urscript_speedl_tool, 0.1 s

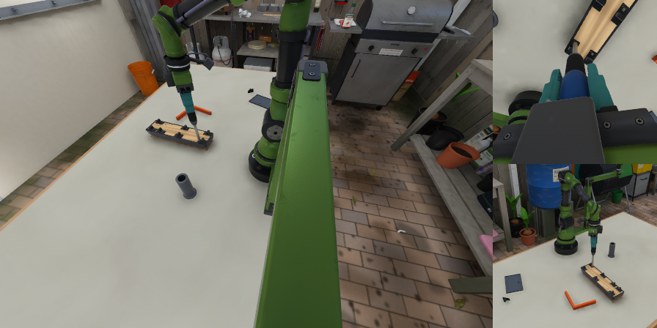R -202 324 516, -5 100 -1, -39 -1 92, 35. Camera 540, 0 78 62, 100 0 0

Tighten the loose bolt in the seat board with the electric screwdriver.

speedl(in_tool([-0.002, -0.003, 0.002, 0.00, 0.00, 0.00]), a=5)
rq_move(255)
